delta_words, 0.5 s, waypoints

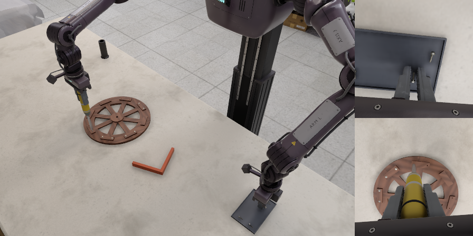R -385 776 893, 0 100 -1, -72 1 69, 29. L 294 964 536, 1 100 -1, 66 0 75, 9. Base. Camera 1739, -1 70 71, 100 1 0

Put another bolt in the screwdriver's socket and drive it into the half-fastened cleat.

R left 1 down 2 near 3 tipaway 1 close 29 L right 0 open 1 B500500500
